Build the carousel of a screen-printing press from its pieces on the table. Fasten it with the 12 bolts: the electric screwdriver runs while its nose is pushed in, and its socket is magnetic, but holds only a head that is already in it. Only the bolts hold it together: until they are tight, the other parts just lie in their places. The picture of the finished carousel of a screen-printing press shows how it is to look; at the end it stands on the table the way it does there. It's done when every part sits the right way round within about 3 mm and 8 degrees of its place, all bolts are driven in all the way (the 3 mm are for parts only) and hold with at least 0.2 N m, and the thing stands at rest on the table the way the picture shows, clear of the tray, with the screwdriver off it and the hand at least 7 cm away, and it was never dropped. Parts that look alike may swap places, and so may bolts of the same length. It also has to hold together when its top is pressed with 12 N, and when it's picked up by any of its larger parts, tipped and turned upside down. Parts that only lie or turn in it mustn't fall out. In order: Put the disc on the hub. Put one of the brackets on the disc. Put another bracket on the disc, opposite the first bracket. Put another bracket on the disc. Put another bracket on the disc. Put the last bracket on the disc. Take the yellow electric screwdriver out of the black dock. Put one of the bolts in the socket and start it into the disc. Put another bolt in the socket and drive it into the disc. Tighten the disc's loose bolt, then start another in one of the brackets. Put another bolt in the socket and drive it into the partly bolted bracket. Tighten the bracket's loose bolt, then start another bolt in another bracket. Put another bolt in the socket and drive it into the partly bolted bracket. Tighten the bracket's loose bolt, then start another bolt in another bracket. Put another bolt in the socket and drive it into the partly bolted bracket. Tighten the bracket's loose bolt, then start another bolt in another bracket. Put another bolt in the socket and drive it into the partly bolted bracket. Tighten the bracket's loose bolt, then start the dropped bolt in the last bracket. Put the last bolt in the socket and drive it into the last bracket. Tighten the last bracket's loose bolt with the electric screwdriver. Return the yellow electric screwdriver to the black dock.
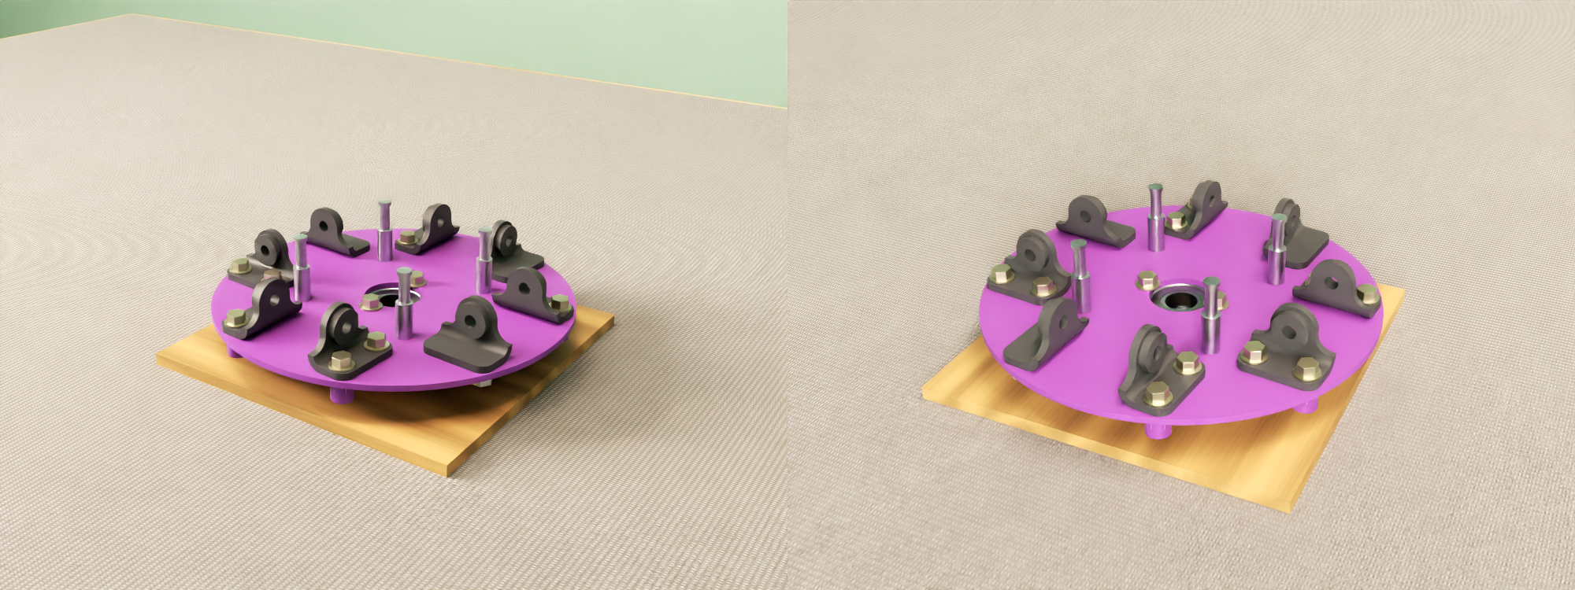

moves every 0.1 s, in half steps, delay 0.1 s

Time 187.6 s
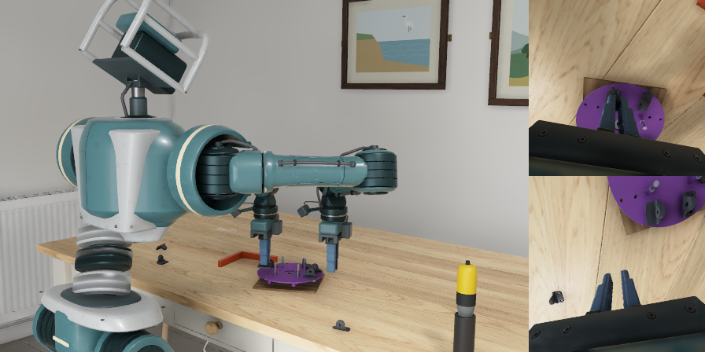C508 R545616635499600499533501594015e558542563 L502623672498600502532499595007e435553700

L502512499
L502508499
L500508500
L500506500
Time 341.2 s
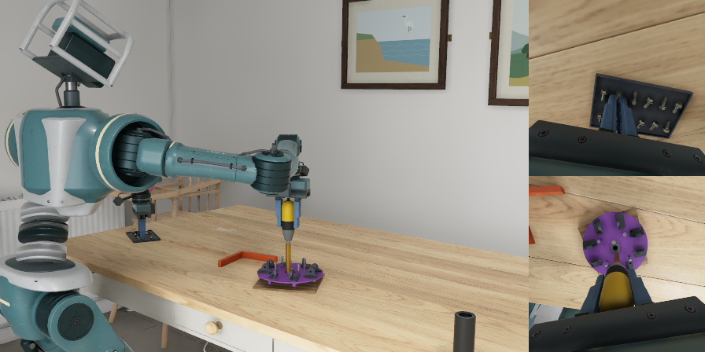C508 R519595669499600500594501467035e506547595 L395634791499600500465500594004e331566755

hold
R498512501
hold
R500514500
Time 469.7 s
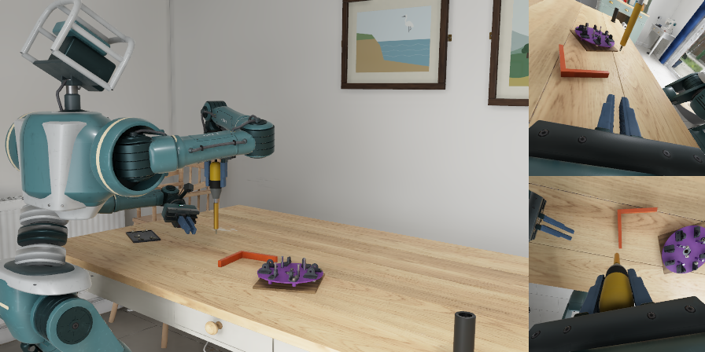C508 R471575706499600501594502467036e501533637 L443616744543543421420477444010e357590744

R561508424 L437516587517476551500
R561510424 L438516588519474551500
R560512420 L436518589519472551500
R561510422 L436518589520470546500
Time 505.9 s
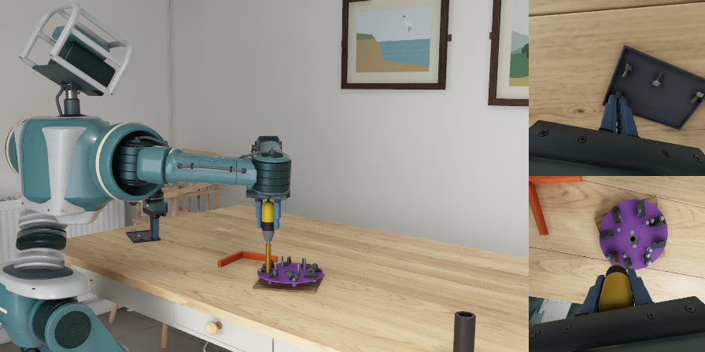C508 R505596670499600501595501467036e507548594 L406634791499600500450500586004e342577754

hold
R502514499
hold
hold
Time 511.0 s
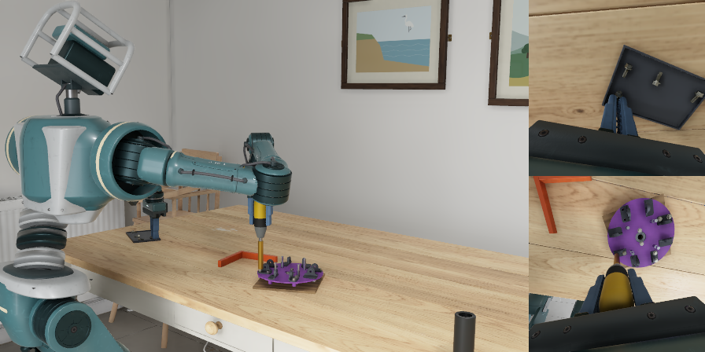C508 R500595671500600500594500467036e506554598 L406634791499600500450500586004e342577754

R499512502
hold
R501512502
R500510500
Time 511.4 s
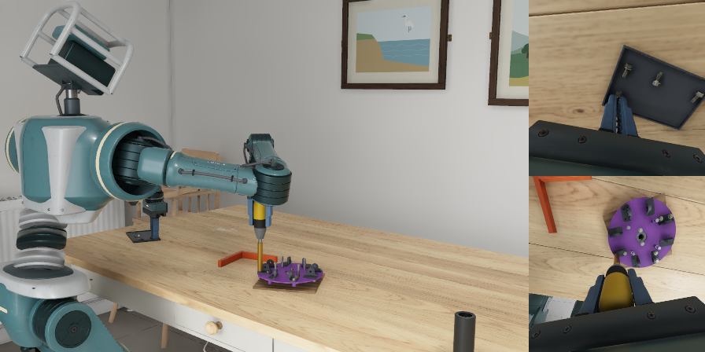C508 R500595672499600501595501467036e506554598 L406634791499600500450500586004e342577754

R500510500
R500512500
R500512500
R501512502
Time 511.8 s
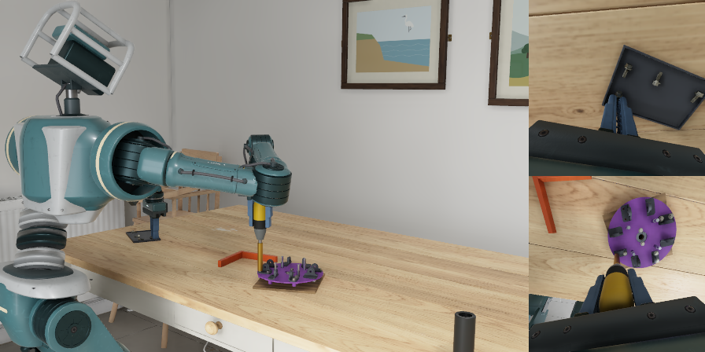C508 R500596672499600501595501467036e506555598 L406634791499600500450500586004e342577754

R501512502
R500512500
R500512500
hold
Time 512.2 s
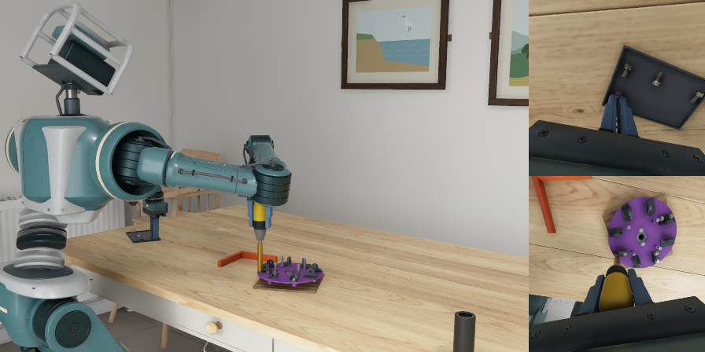C508 R500596672499600501595501467036e506555598 L406634791499600500450500586004e342577754

R501514502
hold
hold
hold
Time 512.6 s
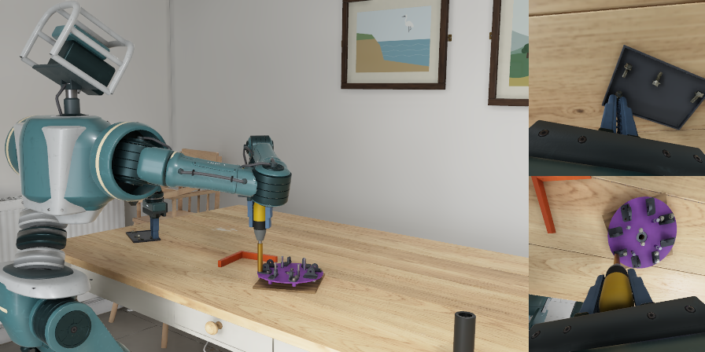C508 R500596672499600500595501467036e506555598 L406634791499600500450500586004e342577754

hold
hold
hold
hold
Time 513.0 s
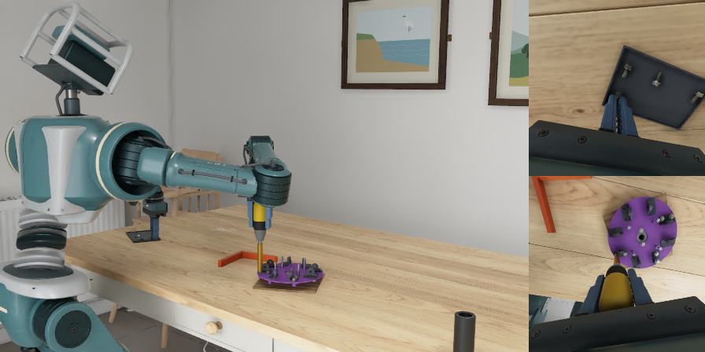C508 R500596672499600501595501468036e506555598 L406634791499600500450500586004e342577754

hold
hold
R500514500
hold
hold
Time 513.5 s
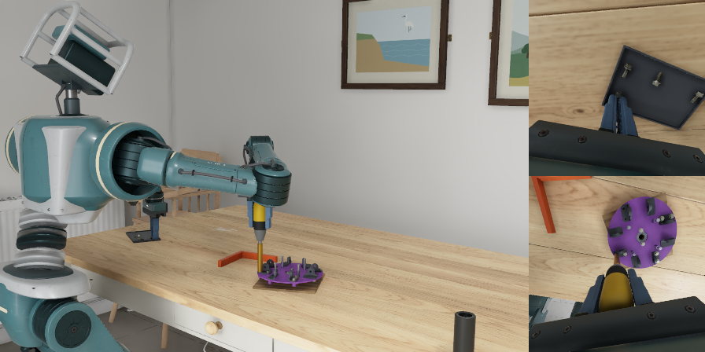C508 R500596672500600501595501467036e506555598 L406634791499600500450500586004e342577754

hold
hold
Re492536502
hold
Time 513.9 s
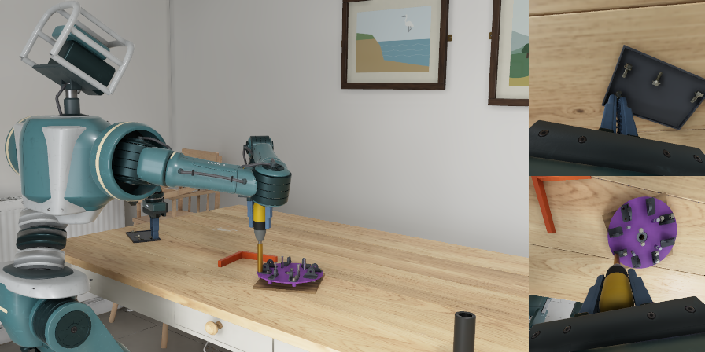C508 R500596672500600501595501467036e506557598 L406634791499600500450500586004e342577754

hold
hold
hold
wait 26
R501506502 L500500500
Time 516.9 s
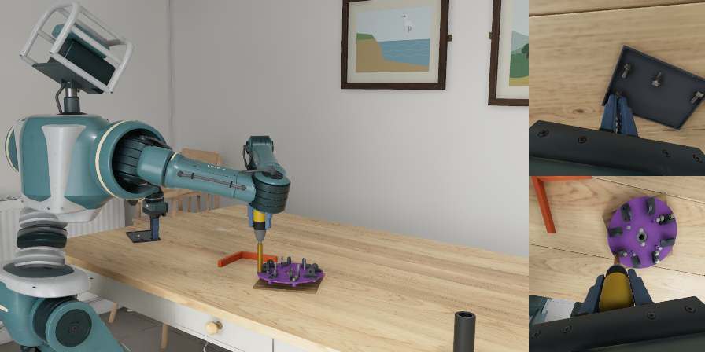C508 R500596672500600501594501467036e505559598 L406634791499600500450500586004e342577754

R501496502 L500484500
R501482502 L505470496498496499500
R502472501e506476500 L514464484491488496500
R498450507e510456505 L529472463477474494500e516498504
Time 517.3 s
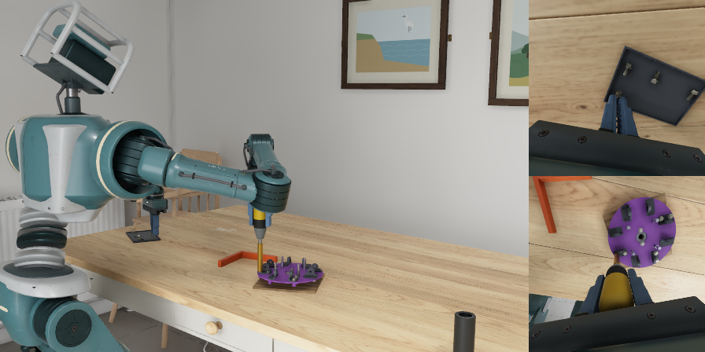C508 R500592672499600500595501467036e506557599 L408628789501600495444505583004e342576754

R491432513e508446514 L546486437464460490500
R475436530e507442531 L560494418454450490500
R452458549e505446553 L567500406448444492500
R438478566500500500500 L569500405445444495500e532542480
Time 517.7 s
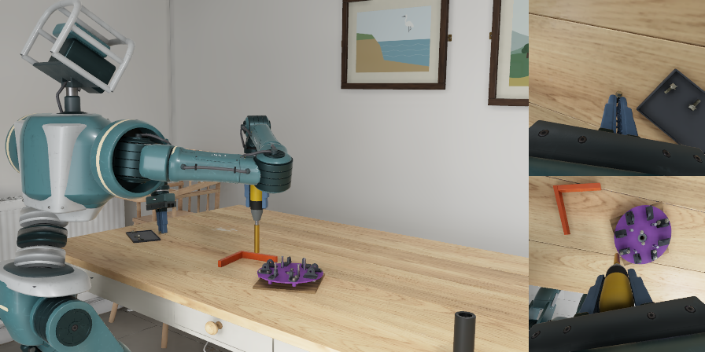C508 R494582678499600501594501467036e507545606 L419626774512594468422529556004e348578752

R434486575e495470583 L571496405441446498500
R433488578e489460584 L572494404437450506500e539546476
R431484578 L574490408436454508500
R430488576 L571494407435458512500
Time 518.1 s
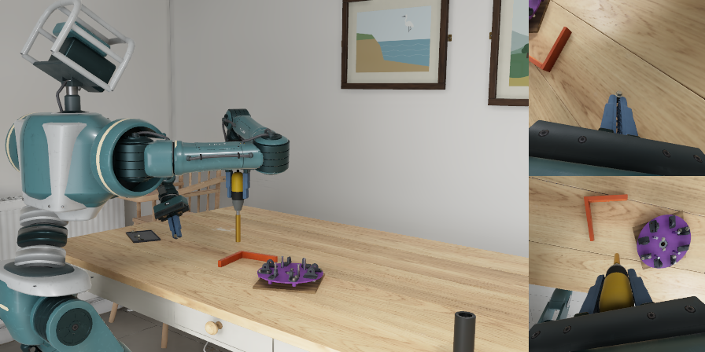C508 R478579697499600500595501467036e505539625 L437624752530569434408540501004e356587747

R433484578 L568484410434460517500
R432490574 L563488407431466522500
R432494576 L561490414431472522500
R433496578 L557492423437476520500
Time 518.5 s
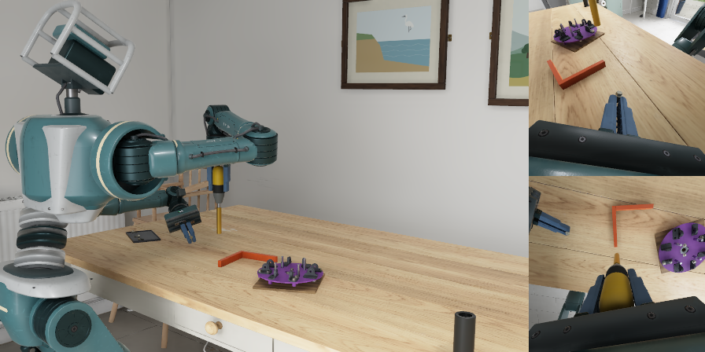C508 R465577711499600500594501467036e497537644 L449622735538541417408520467004e365595738

R438494574 L548490436447482519500
R449496556 L534484453462488513500
R473506531 L516476477483494507500
R492510509 L504476493496498501500
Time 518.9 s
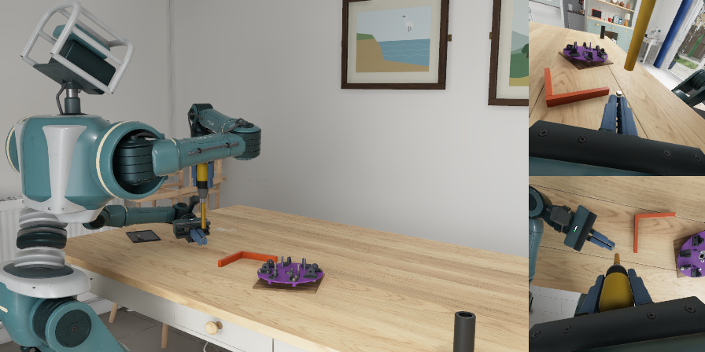C508 R455577723499600501595501467036e489536656 L457618725544521412410499455004e369599732

R498506501
R500500500 L500498500
hold
hold
hold
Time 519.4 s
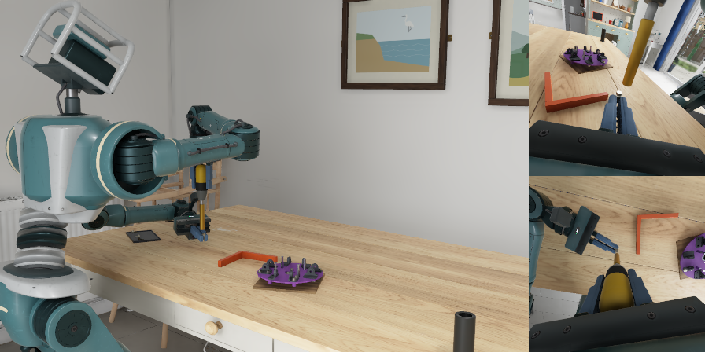C508 R455578723499600501595501467036e489536656 L457617725544520412411500455004e369599732

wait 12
L499496496
L498492494e489502505
L498492492
L496492493
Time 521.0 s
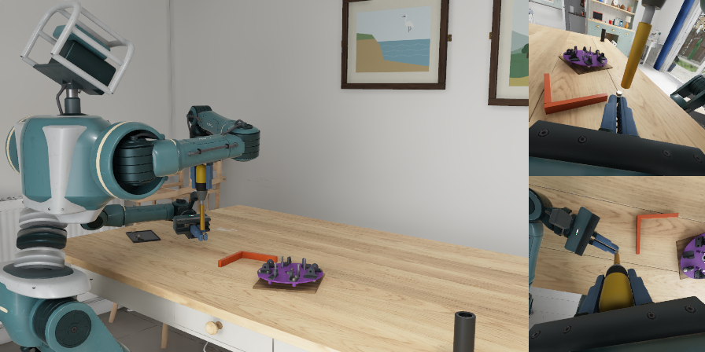C508 R455578723499600501594501467036e489536656 L457616724544521412411500455004e367599733

L496492495
L497494497
L499496496
L499498496
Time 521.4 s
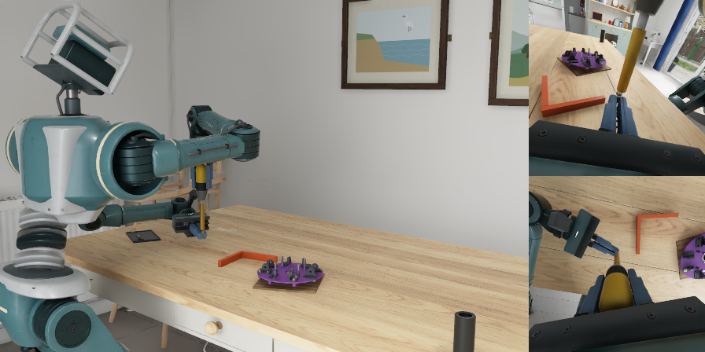C508 R455578723499600501595501467036e489536656 L456614723544521412411500455004e366600733

L499498498
hold
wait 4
L500498500
L500494500
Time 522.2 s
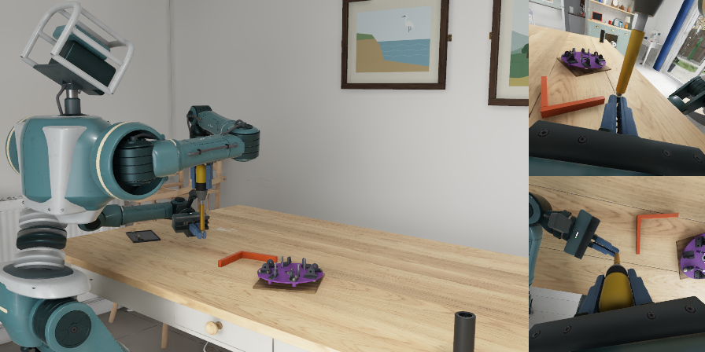C508 R455578723499600501595501467036e489536656 L456614723544520412411500455004e366600733

L500488500
L500484500
L500484500
L500486500
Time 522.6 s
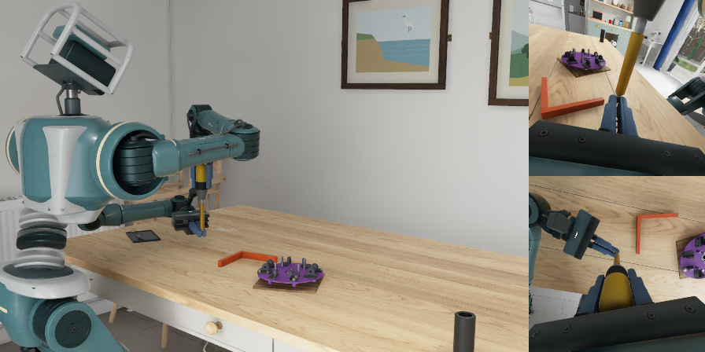C508 R455577723499600501595501467036e489536657 L456612723544522413411499455004e366600733

hold
hold
hold
hold
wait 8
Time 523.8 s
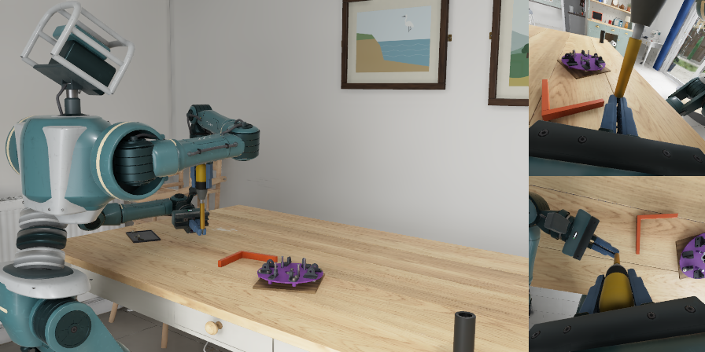C508 R455577723499600501595501467036e489536657 L456611723544521413411500455004e366600734

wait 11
L500498500498500501514
hold
L499498498
hold
R500492500 L495504505
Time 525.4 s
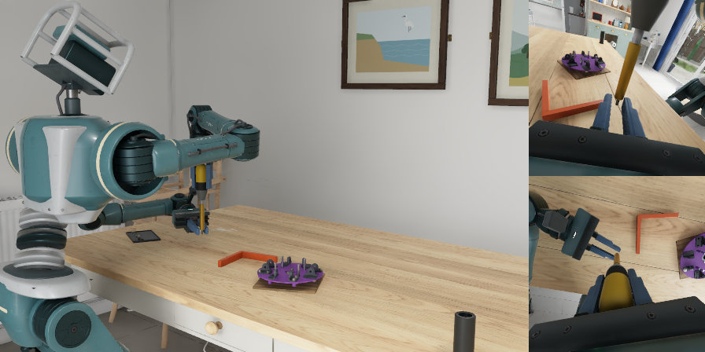C508 R455578723499600501595501467036e489536656 L456611723544521412411499455018e366600734

R500476500 L489506520
R511470495 L482506530504500499492
R537478485 L473506537511504495500
R563492474 L467508543524508489500
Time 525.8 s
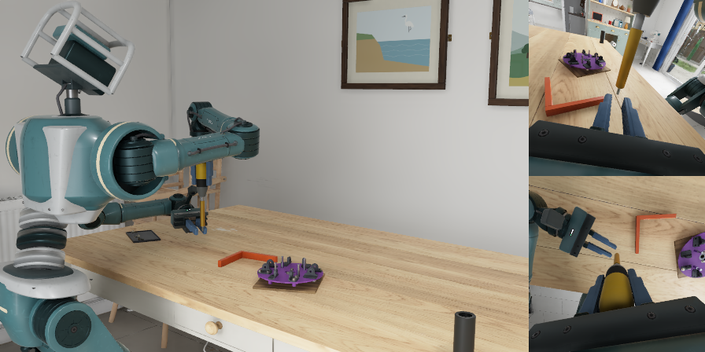C508 R458574722499600501595501467036e490534655 L452612728543523413410502456010e364598736

R583502464 L459512551539512485500
R590506460 L451518554549516482500
R590504460 L445522553552520479500
R590504458 L443524554554524478500
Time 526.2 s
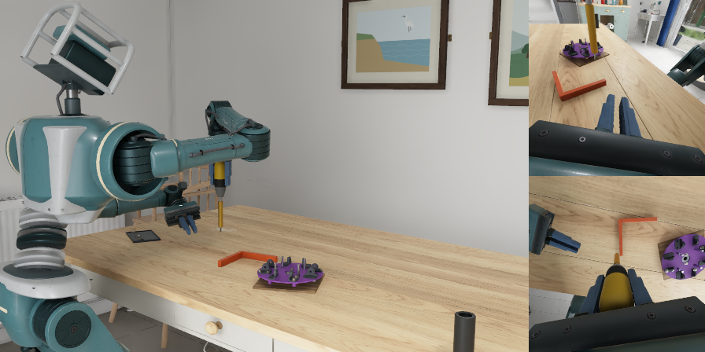C508 R474575715499600501594501467036e498536643 L444615738539542418408523468010e358594741

R591504455 L443520554553526481500
R595506454 L443518556551530483500
R598508455 L444518558550532486500
R594508457 L444518558551534488500
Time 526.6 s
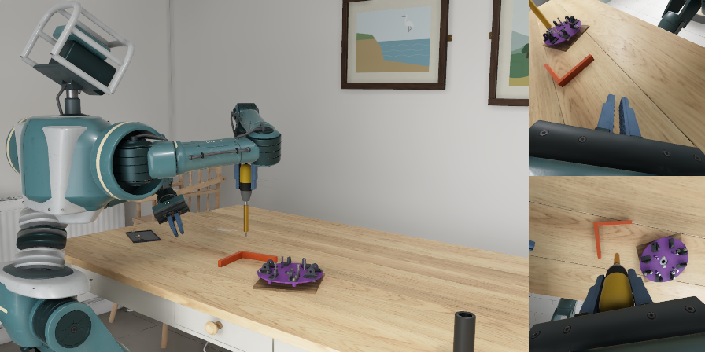C508 R494576705499600501595501467036e504538630 L432619749531566432410543500010e350589746

R592504457 L444518558549536490500
R588506460 L442516560547540491500
R577518465 L443514562546542493500
R555532476 L443514562545544498500
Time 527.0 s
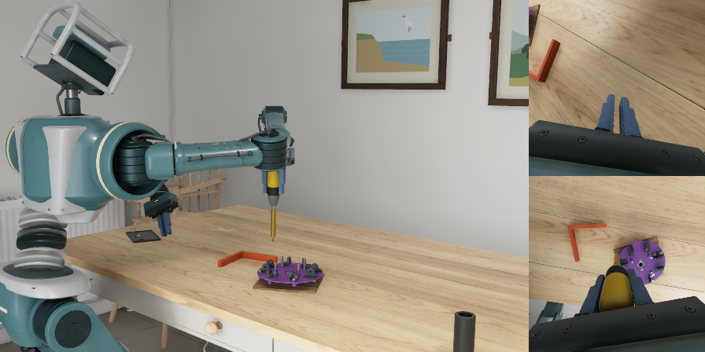C508 R515579696499600501595501467036e506539622 L418623763520587455421542545010e342585750

R528546488 L444516558544544500500
R508548498 L444516558542544502500
R501536502 L444516560539546505500
R500522500 L446514559538546508500
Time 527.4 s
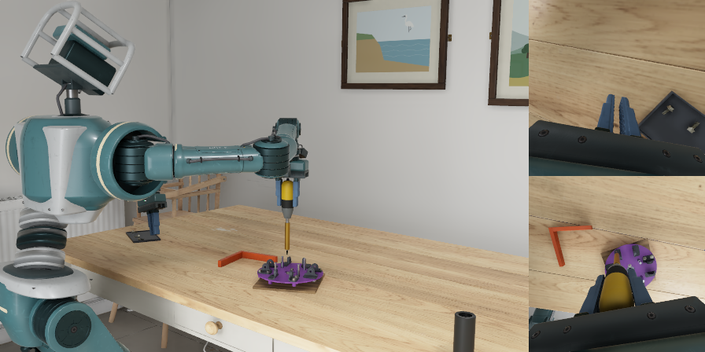C508 R519589694499600501595501467036e506543620 L406627776507597479441521578010e335580751

L455512552533540507500
L467508538525532507500
L477504527516522506500
L486500516511512503500
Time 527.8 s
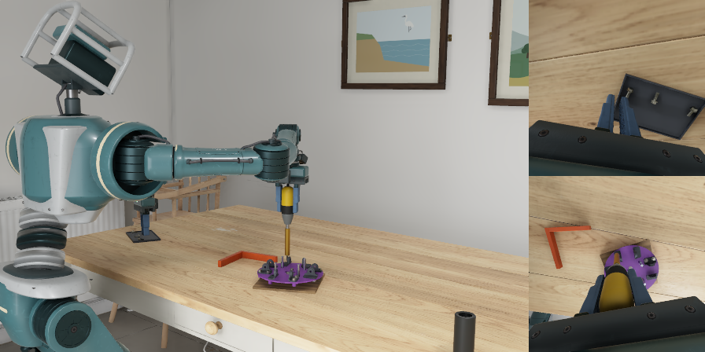C508 R519590694499600501595501467036e506544620 L398629784500600496460504592010e331577752

hold
hold
hold
hold
